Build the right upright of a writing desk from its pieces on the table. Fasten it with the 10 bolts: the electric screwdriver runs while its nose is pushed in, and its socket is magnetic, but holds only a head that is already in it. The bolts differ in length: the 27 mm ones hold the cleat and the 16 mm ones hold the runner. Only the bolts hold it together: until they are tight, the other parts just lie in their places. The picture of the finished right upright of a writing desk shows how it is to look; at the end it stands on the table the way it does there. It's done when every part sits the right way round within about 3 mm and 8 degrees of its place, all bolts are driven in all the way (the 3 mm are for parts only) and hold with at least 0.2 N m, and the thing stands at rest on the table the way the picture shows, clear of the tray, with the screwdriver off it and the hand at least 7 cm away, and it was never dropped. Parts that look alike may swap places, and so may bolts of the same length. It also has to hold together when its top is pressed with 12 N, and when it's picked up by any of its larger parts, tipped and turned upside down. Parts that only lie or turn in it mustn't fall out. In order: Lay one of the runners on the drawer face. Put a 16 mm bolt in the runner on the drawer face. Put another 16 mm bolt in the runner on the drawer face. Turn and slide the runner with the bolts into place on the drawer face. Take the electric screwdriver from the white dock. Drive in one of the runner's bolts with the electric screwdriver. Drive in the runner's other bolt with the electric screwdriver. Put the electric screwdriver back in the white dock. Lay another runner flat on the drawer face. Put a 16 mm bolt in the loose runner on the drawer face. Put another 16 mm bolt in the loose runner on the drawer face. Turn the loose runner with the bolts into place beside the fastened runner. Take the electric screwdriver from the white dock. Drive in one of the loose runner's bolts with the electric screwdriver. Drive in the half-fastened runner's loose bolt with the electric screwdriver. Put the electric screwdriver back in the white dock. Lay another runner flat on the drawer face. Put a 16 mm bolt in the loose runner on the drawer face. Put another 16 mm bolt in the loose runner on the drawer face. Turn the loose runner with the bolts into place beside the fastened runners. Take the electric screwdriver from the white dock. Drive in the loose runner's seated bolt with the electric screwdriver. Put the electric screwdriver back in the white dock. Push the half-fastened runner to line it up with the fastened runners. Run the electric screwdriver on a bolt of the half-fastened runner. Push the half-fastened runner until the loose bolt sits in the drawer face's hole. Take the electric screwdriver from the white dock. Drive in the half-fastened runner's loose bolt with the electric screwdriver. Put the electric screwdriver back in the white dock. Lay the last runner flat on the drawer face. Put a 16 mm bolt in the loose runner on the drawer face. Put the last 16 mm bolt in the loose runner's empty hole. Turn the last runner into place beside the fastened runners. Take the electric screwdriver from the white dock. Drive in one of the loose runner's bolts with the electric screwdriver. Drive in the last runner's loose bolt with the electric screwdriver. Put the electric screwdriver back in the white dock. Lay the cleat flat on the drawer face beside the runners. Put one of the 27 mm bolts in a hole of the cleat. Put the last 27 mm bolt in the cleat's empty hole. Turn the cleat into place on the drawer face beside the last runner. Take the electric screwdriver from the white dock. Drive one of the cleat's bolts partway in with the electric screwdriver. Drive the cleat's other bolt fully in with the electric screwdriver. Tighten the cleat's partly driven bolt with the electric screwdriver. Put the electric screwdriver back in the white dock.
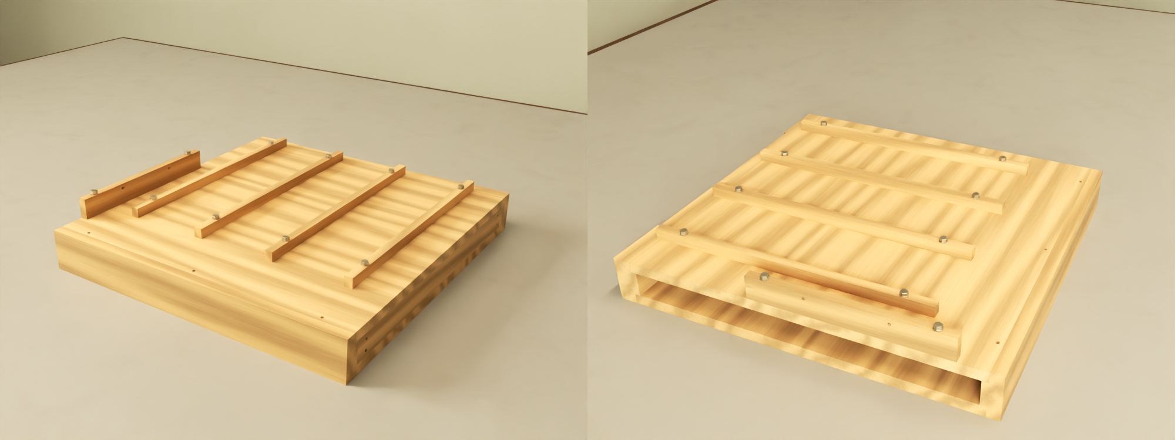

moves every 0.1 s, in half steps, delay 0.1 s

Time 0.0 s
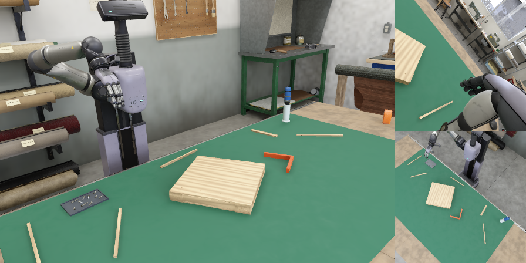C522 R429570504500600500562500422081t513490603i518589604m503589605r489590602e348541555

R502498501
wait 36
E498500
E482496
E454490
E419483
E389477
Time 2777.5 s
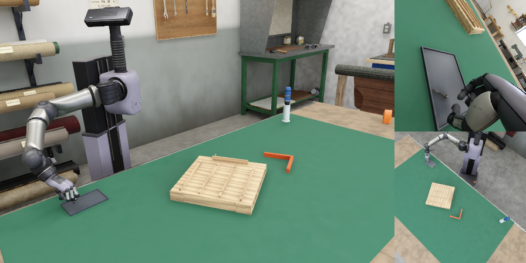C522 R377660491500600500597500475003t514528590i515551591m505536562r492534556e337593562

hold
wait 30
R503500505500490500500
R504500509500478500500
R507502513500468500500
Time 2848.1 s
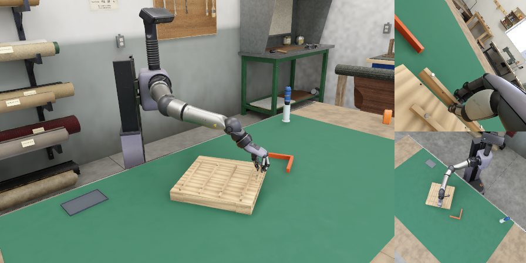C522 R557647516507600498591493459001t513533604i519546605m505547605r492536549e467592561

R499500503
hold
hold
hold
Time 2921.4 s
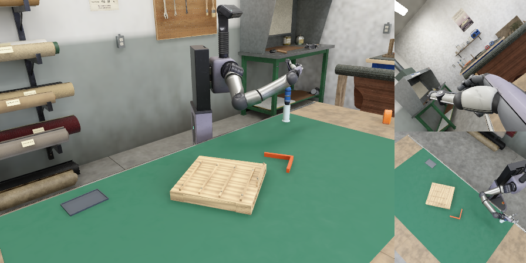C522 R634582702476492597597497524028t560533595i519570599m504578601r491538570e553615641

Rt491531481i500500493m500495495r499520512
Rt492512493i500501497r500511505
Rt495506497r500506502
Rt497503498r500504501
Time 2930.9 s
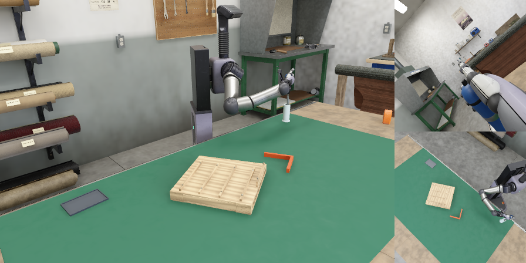C522 R625595705476492597597497523000t556580567i519550579m505546578r489546576e542621644

R498452505
hold
hold
hold
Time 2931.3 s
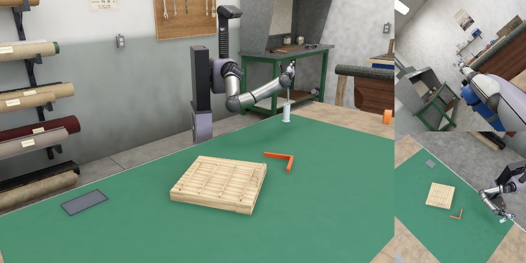C522 R625586706476492597597497524000t556580567i519550579m505546578r489546576e544618642

hold
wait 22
B499500500
B495497500
B488493500
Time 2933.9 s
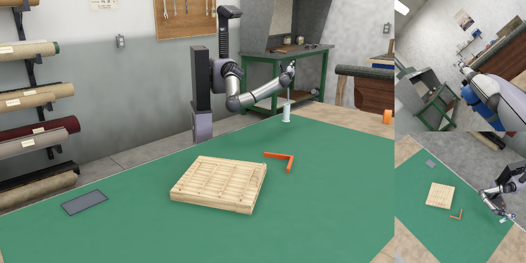C522 R625586706476492597597497523000t556580567i519550579m505546578r489546576e544618642

B479488500
B471483500
B463479500
R496496500 B457475500
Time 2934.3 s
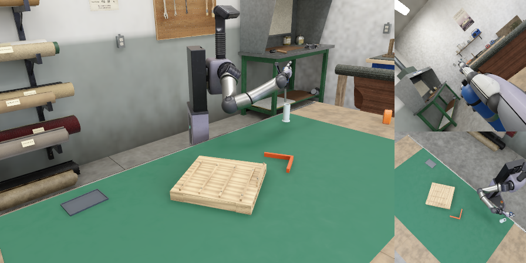C522 R618586700476492597597497524000t556580567i519550579m505546578r489546576e537618636

B452472501
B447470501
B443468500
B441466500
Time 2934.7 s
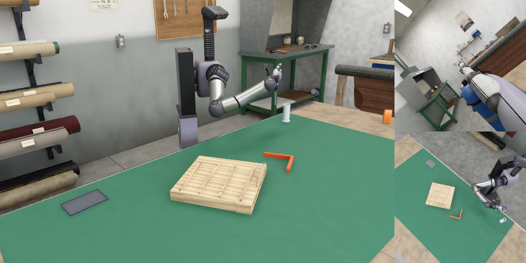C522 R599586686476492597597497524000t556580567i519550579m505546578r489546576e518618622

B441465500
B441466501
B442467501
B444468500
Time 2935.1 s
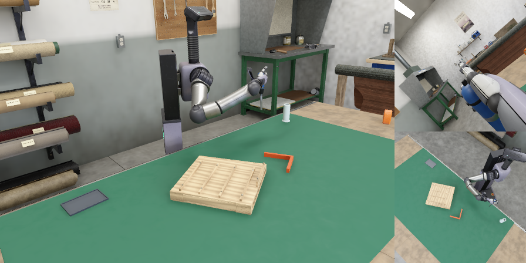C522 R576585667476492597597497524000t556580567i519550579m505546578r489546576e495618603

B448470500
B453472500
B458476500
B465480500
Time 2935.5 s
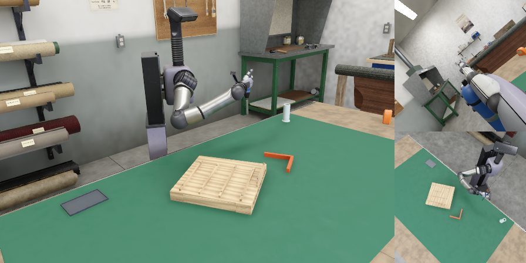C522 R554585651476492597597497524000t556580567i519550579m505546578r489546576e475618587

B473484501
B481489501
B489494500
hold
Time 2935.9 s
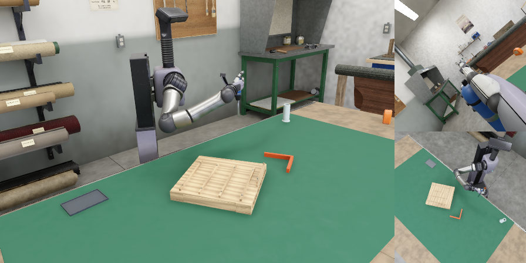C522 R543585642476492597597497524000t556580567i519550579m505546578r489546576e463618578

hold
hold
hold
hold
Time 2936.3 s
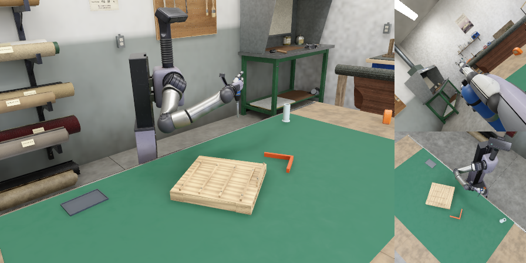C522 R543585642476492597597497524000t556580567i519550579m505546578r489546576e463618577

hold
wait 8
R500498500
R503496483500506500500
R508496459500512500500
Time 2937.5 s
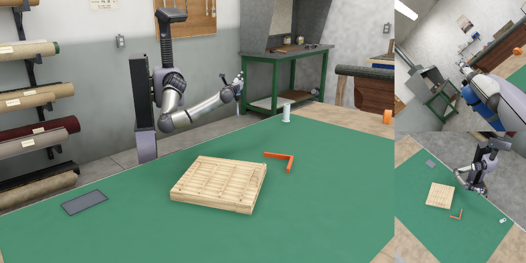C522 R543585641476492597597497524000t556580567i519550579m505546578r489546576e462618577

R518496426500522500500
R522496398500530500500
R527498379500536500500
R527498370500538500500e475512509
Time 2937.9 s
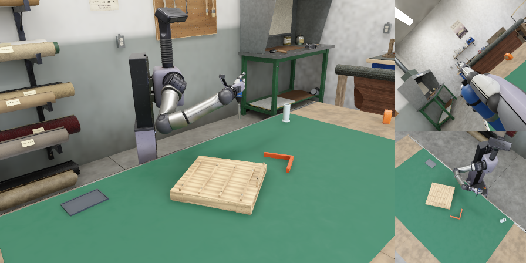C522 R545585632485491599599497514000t556580567i519550579m505546578r489546576e459619578

R528498367501540502500
R530498366501540502500
R532498365501540502500
R532500365500540500500
